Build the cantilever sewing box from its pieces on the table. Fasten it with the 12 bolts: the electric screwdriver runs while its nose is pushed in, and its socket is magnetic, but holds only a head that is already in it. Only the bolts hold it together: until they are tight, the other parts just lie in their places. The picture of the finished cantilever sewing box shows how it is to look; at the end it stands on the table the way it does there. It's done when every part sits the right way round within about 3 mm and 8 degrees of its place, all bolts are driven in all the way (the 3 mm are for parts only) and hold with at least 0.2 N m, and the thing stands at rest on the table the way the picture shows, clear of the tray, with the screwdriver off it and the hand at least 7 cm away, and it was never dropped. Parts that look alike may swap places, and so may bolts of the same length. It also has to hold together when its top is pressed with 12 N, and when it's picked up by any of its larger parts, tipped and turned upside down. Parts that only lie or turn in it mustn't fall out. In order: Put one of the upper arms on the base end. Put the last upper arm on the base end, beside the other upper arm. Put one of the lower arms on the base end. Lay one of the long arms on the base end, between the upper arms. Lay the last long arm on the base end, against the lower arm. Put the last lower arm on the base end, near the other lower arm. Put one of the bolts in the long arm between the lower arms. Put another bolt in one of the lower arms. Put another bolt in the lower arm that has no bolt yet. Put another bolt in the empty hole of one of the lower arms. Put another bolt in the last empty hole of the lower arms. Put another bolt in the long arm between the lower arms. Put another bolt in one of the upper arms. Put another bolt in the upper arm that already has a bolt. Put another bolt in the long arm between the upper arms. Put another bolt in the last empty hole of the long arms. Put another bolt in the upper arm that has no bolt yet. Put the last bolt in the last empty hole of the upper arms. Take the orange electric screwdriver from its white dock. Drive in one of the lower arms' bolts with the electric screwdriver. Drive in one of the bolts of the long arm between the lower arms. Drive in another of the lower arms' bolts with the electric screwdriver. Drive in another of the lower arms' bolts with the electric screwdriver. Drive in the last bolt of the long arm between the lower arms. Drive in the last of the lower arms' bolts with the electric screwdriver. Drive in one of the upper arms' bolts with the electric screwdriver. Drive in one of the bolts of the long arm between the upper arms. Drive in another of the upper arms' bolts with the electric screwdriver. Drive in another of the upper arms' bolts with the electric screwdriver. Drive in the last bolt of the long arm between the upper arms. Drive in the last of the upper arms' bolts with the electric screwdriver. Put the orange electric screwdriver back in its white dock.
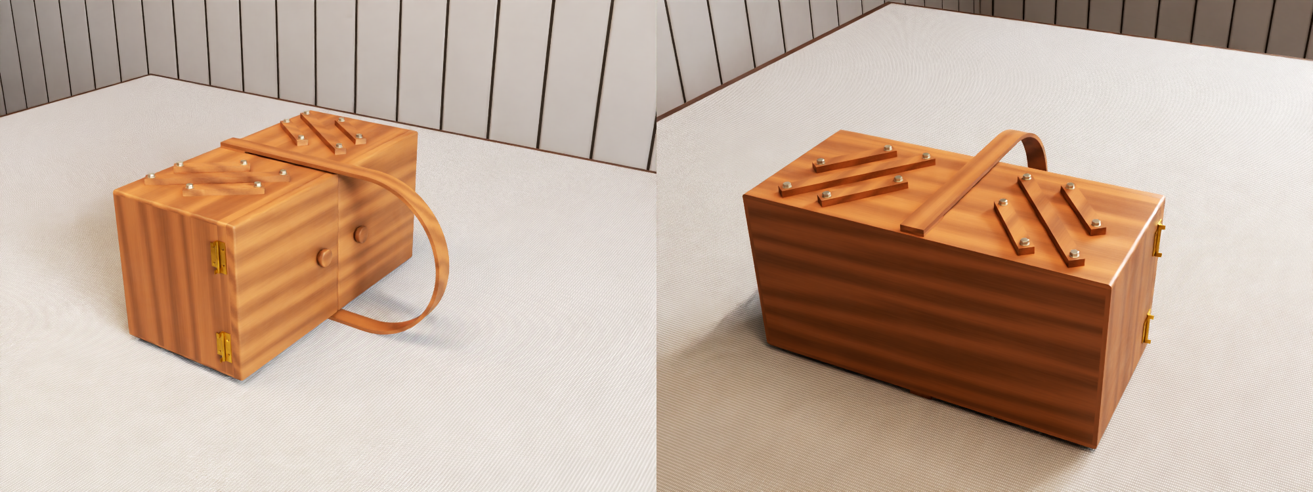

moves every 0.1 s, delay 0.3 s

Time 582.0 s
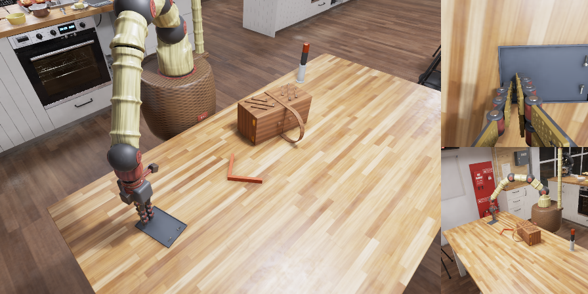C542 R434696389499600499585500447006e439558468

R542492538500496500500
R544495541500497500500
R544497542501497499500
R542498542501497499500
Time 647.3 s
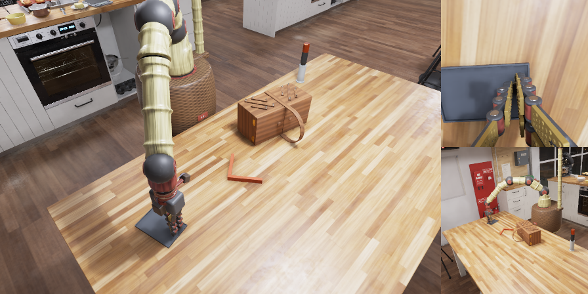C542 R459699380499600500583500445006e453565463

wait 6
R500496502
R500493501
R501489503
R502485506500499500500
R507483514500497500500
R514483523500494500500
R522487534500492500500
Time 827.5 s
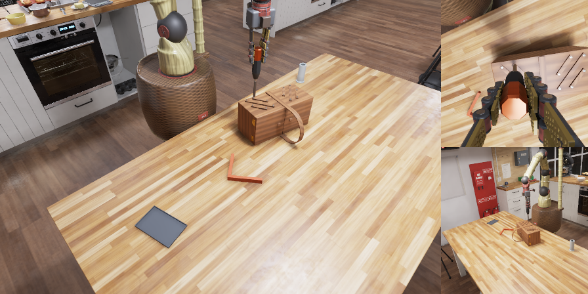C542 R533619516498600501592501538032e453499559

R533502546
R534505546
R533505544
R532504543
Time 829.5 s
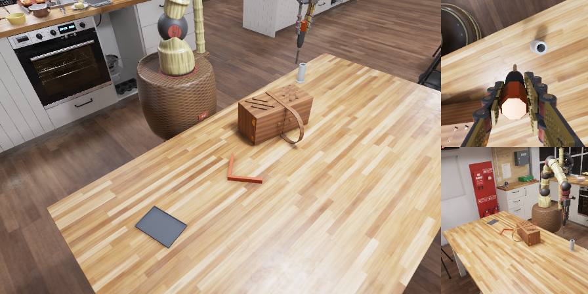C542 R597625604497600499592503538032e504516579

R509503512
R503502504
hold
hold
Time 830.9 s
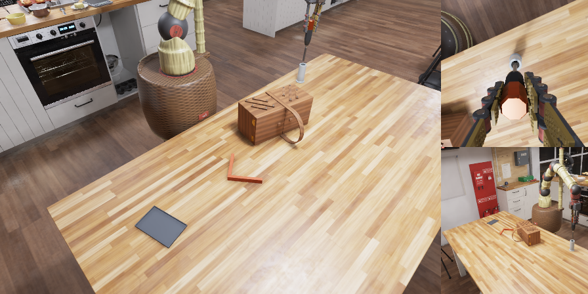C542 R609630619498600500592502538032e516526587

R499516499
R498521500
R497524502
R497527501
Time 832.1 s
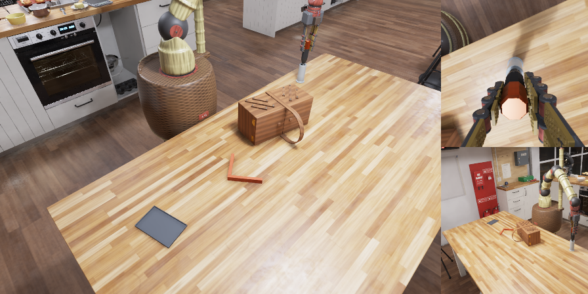C542 R609656619498600500592502538032e523535589

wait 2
R499498500
R499500499
R498503499
R498504500
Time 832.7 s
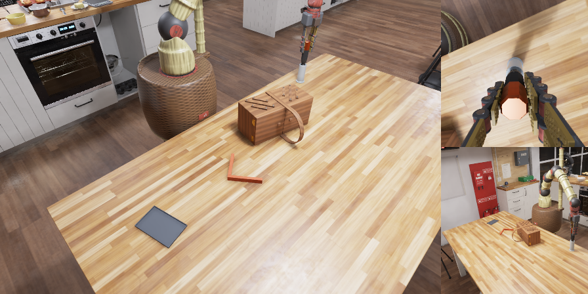C542 R609656619498600500592502538032e523535589

R498503501
R498501501
R498500500
hold
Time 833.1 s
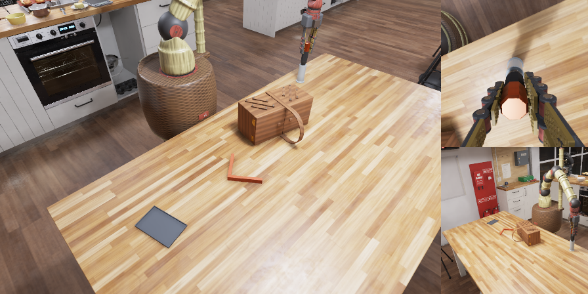C542 R609658619498600500592502538032e524536590

R498499500
R498500500
R498501500
R498503500
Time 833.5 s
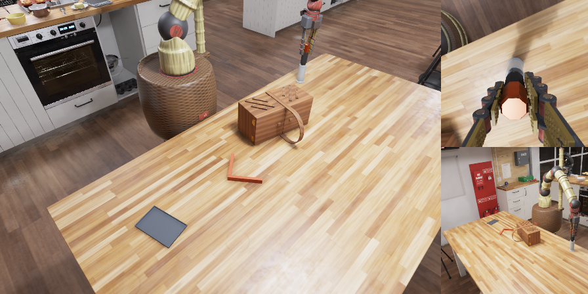C542 R609659619498600500592502538032e524537590

R499504500
R499497500
hold
hold
hold
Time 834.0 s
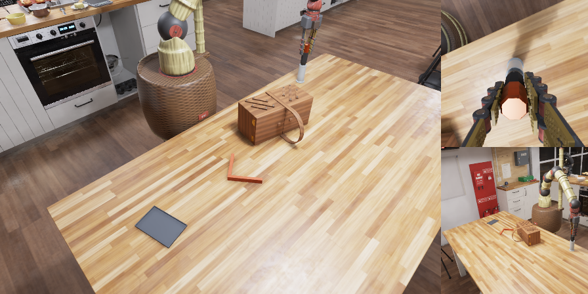C542 R609659619498600500592502538032e524537590

hold
hold
R498498500500500499519
hold
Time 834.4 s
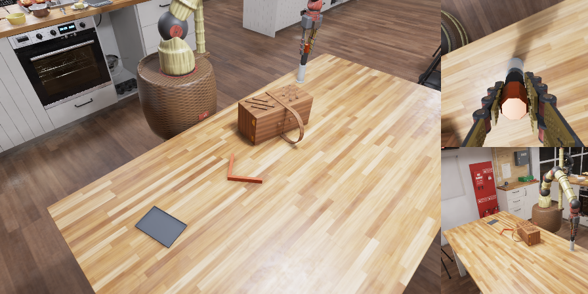C542 R609659619498600499592502538032e524537590

hold
hold
hold
hold
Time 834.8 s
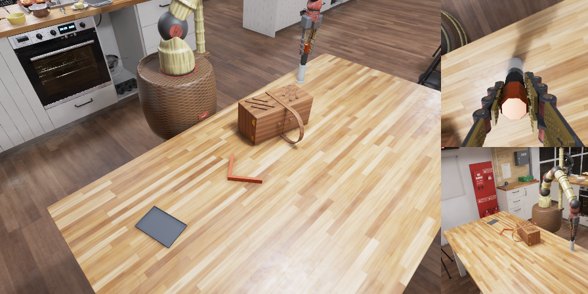C542 R609659619499600500592502538032e524536590

hold
hold
hold
hold
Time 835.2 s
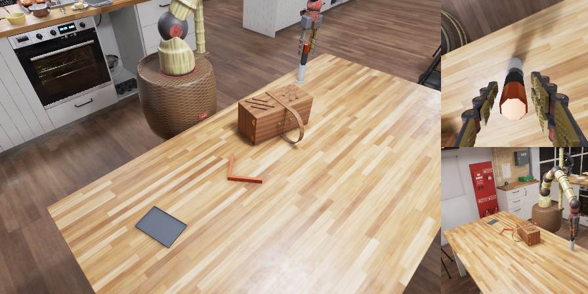C542 R609659619499600500592501538051e524536590

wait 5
R499496500
R499493500
R499485500
R499477500
R500469500
R499465500
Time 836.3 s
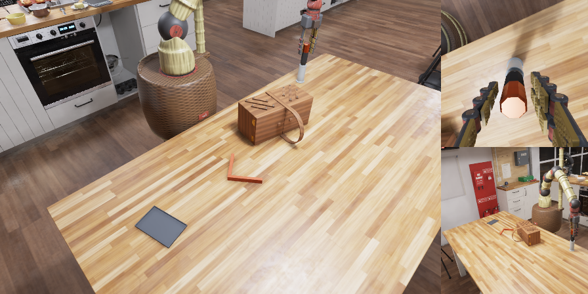C542 R609658619499600500592502538051e523536590

R499462500
R499460500
R499460500
R498461500
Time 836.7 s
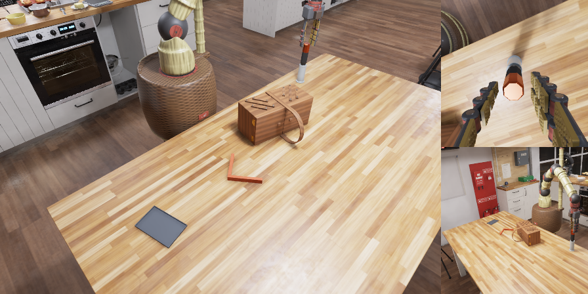C542 R609646619499600500592501538051e520532589

R498468501
R498477501
R498489500
hold
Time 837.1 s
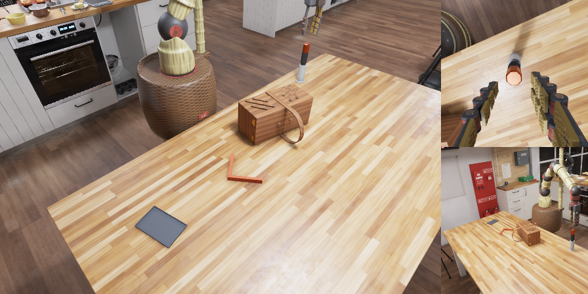C542 R609629619499600500592501538051e515525587

hold
R498498500
hold
hold
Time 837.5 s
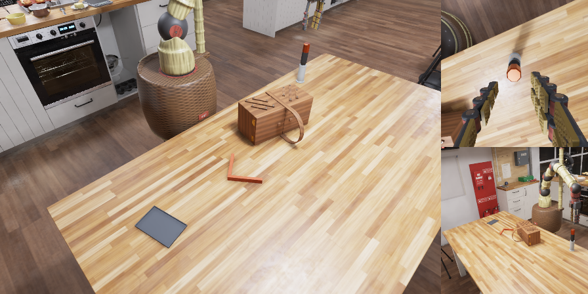C542 R609627619499600500592501538051e515525587

hold
hold
hold
hold
hold
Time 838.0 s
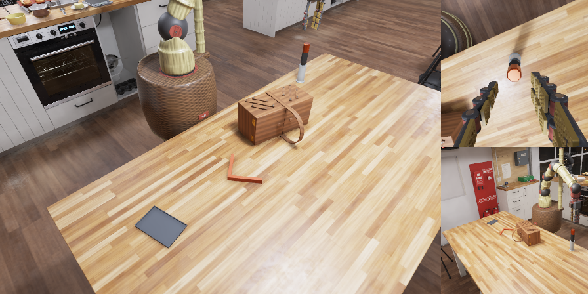C542 R609627619499600500592501538051e515525587

hold
hold
hold
hold
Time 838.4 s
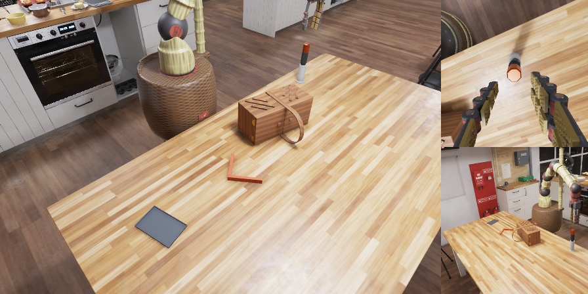C542 R609627619499600500592501538051e515525587

done
